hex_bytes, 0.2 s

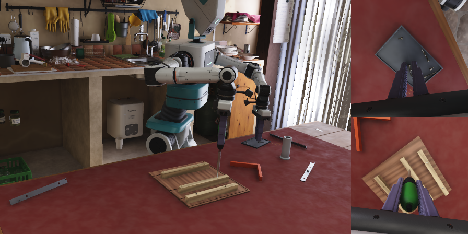R 206 507 1382, -1 100 0, -20 0 -98, 30. L 477 673 1893, 1 100 0, -19 0 98, 12. Base. Camera 702, 2 29 96, 100 -5 0

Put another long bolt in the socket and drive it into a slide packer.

7FE804814800800800FFF800800800800800800E8C800800800
